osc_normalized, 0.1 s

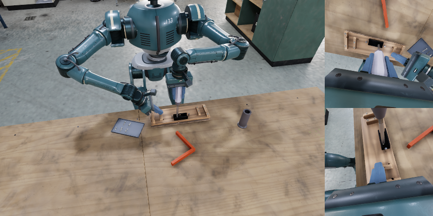R 397 -36 54, 1 68 -74, 100 0 1, 0. L 425 49 174, 0 0 -100, 0 -100 0, 29. Base. Camera 1138 -128 819, -70 10 -70, 16 99 -2

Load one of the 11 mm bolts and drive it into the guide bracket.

[0.000, 0.000, 0.000, 0.000, 0.000, 0.000, 1.00, 0.000, 0.000, 0.000, 0.000, 0.000, 0.000, 0.99, 0.000, 0.000, 0.000]
